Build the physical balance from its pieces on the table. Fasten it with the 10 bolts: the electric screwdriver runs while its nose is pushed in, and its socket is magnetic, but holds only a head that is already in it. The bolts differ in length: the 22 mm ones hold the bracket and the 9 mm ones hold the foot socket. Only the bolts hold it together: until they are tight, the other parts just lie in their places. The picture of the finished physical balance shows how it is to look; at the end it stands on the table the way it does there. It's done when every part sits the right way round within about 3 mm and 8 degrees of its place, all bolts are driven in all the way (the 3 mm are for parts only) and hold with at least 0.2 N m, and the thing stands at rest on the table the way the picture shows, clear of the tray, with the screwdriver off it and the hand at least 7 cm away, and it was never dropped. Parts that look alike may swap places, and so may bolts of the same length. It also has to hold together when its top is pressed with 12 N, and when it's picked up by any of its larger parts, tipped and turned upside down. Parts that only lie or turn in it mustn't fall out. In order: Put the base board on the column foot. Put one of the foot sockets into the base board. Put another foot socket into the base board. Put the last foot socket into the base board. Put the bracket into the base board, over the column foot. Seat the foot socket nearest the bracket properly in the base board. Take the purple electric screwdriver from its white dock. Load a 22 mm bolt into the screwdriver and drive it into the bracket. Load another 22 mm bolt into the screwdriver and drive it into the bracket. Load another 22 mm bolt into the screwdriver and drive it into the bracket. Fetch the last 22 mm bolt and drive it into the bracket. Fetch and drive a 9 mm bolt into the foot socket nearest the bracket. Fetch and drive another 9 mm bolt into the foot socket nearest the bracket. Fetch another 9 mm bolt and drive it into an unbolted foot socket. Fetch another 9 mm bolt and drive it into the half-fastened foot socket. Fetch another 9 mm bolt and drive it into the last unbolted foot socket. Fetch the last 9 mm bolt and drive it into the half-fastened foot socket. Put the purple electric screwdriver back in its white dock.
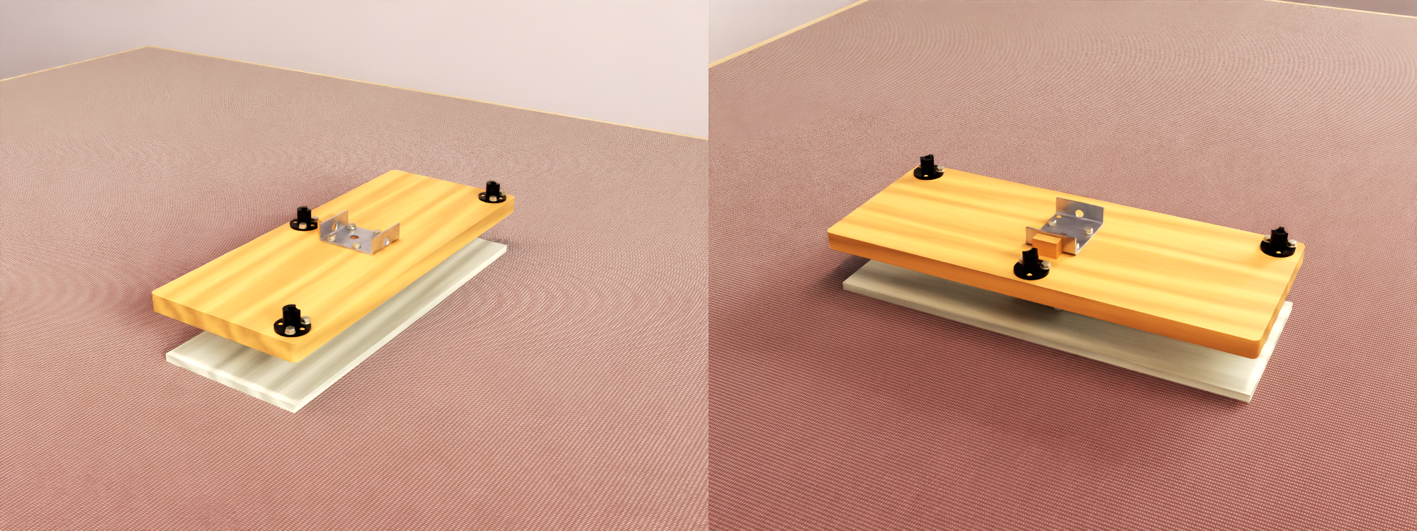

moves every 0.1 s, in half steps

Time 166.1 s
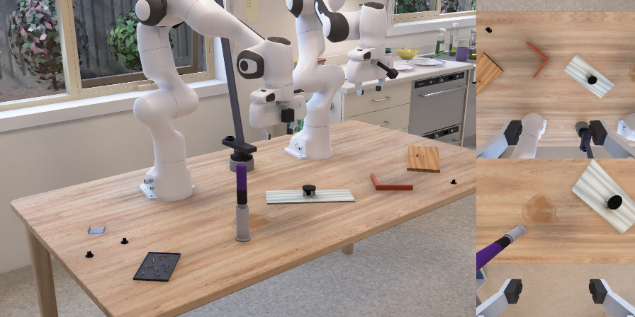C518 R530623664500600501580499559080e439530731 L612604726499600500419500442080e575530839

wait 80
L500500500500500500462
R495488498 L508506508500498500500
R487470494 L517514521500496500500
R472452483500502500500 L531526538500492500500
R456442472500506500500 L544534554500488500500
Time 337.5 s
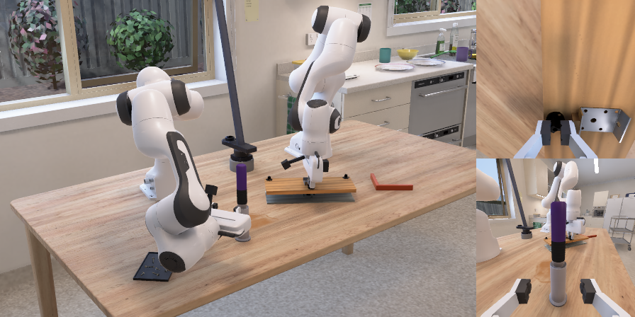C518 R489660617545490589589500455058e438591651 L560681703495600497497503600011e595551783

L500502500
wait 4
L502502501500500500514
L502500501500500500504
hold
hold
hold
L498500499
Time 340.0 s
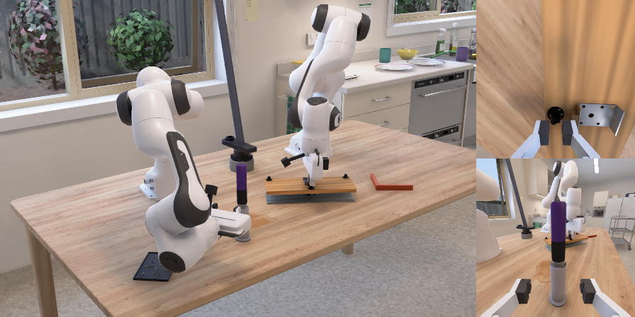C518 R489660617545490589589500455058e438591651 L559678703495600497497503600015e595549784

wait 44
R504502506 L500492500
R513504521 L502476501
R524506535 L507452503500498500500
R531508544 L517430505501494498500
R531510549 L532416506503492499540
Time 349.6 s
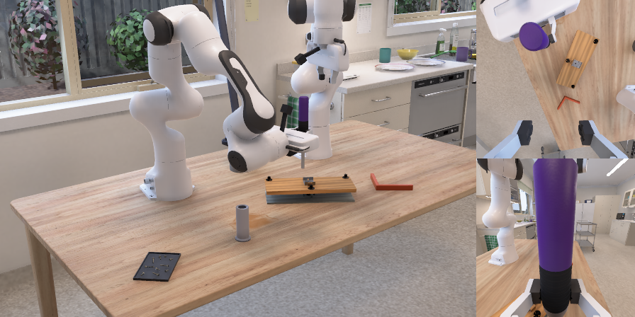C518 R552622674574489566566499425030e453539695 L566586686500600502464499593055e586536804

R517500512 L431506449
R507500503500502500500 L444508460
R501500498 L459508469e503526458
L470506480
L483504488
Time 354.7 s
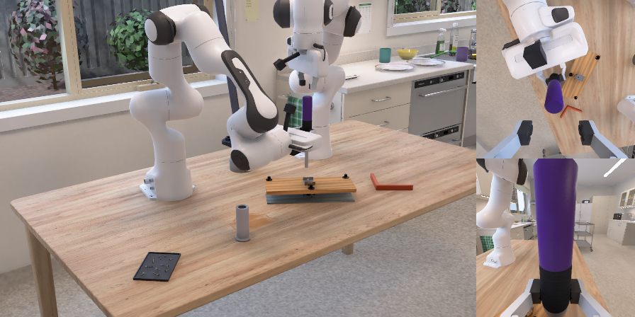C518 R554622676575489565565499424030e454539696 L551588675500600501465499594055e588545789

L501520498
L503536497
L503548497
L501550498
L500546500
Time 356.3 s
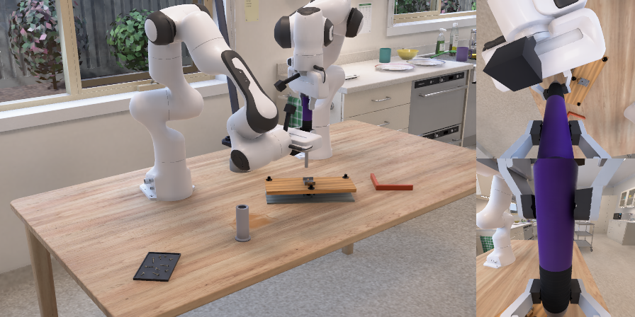C518 R554622676576489565565500424030e454539696 L552604674500600501465499594030e589545789

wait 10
R500500500498500499518
hold
hold
hold
hold
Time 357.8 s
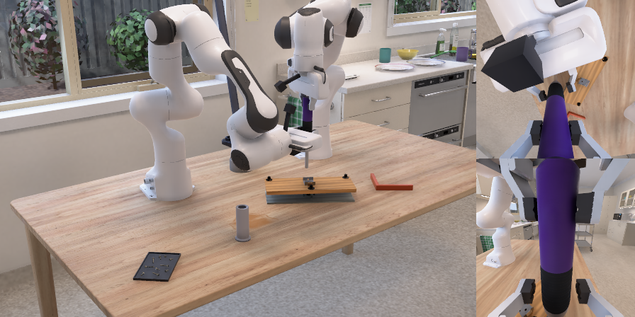C518 R554622676575489565565499424048e454539696 L552604674500600502465499594030e589545788

hold
R498500499
R489500491
R472498479
R452502459495500502500
R437506446489500504500
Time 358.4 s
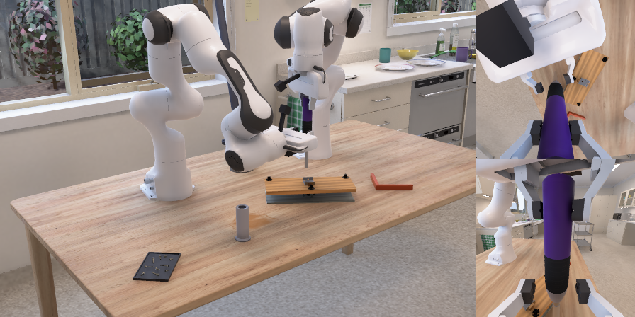C518 R548622671576491565565498424048e452539696 L552604674500600501465499594030e589545788

R425514438479500508500
R419520436468500512460
R417526435462498516500
R418532437460496517500
R420536438460496515500 L500498500
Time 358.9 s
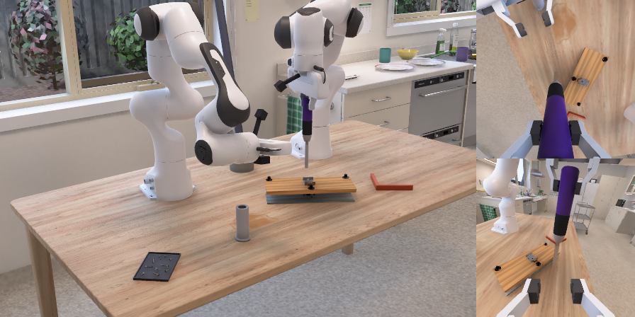C518 R527628655575517564566484427028e446537698 L552604674500600501465499594030e589545788

R423538437460494515500
R424538435461492518500
R424536434461492518500
R421538432461492518500
R418538433461490518500
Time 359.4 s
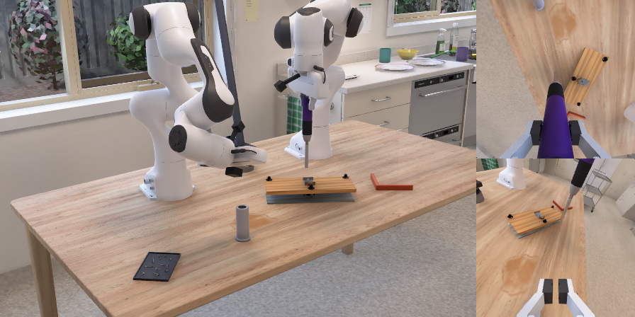C518 R506637638566548557574471439006e443537697 L552604674500600501465499594030e589545789

R419536436461488520500
R420534434462488521500
R419536436464488521500
R418538437465486520500e485504489
R418536437464484521500
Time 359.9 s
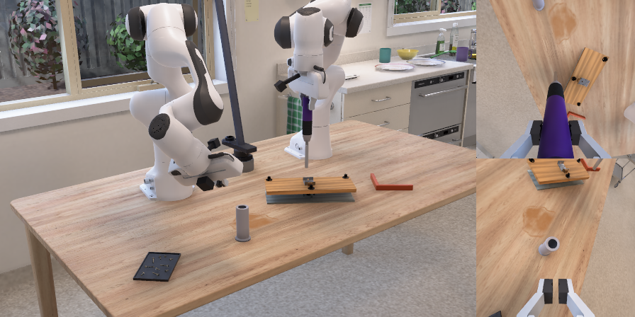C518 R485646621550575543585467459006e440538695 L552604674500600501465499594030e589545789

R416534437464484521500
R419534436466484522500
R419534436468484523500
R422534435467482525500
R424536435467482525500
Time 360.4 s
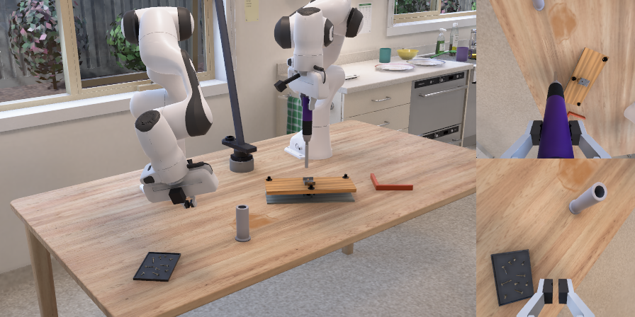C518 R463655604528593524595476481006e438540690 L552604674500600501465499594030e589545789

R425536438469480526500
R422536439471480526500
R430530445474484524500
R442526453480486522500
R459516464485490515500
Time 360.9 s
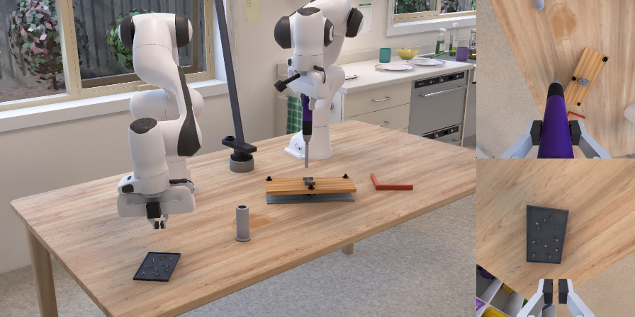C518 R444663590505600505600495501006e437544683 L552604674500600501465499594030e589545789

R475512478489494510500
R488506488
hold
hold
hold
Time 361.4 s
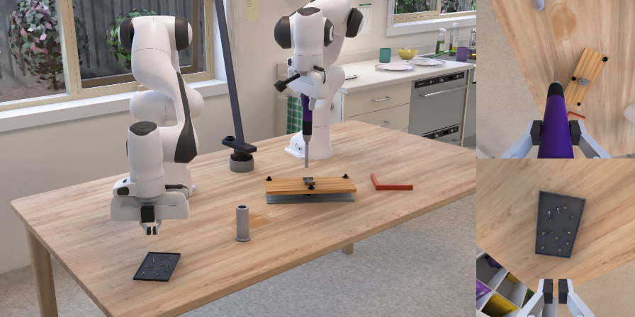C518 R440665587501600500600499503006e437545682 L552604674500600501465499594030e589545789

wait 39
R499500502500502500500
R499506502500512500500
R501510503500524500500
R504518506500540500500
R505520509500552500500
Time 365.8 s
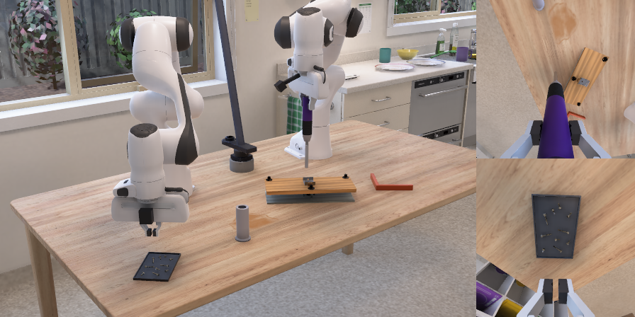C518 R441667587501600500599499486006e438546681 L552604674500600501465499594030e589545789

R504524511500558500500
R502524510500560500500
R505524509500562500500
R507524510500562500500
R507524510500560500500
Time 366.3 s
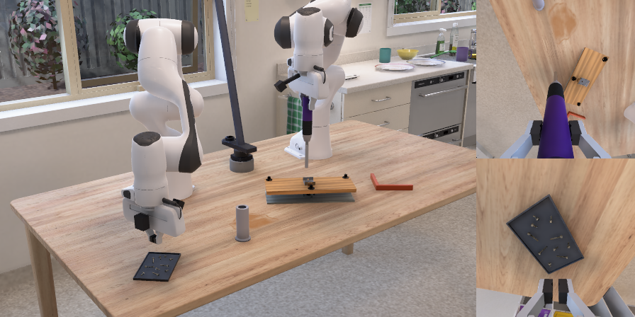C518 R442673590501600499575499434006e442547679 L552604674500600501465499594030e589545789

R506524511502560501500
R504524511502560501500
R505524509499560502500
R505524509499560502500e513510490
R505526509500562500500
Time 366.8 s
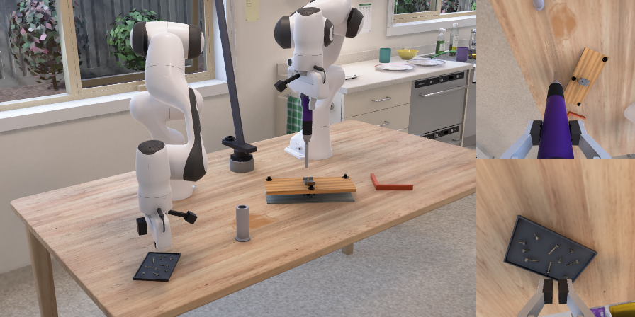C518 R443680592500600500528500404006e447550677 L552604674500600501465499594030e589545788

R501526507500562500500
R504526506500558500500
R502522505500552500500
R502518505500542500500
R501516503500528500500
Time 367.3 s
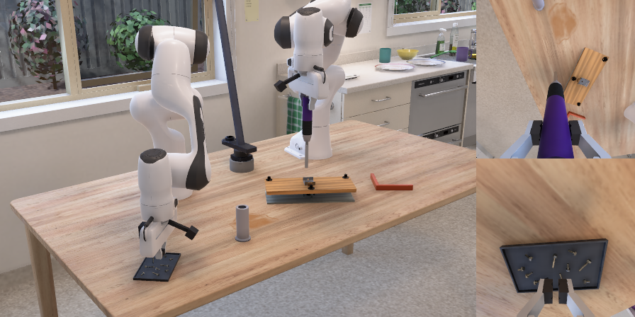C518 R443686594500600499477499403006e451553675 L552604674500600501465499594030e589545789

R501518503500514500500
R502518501
R502518501
hold
hold
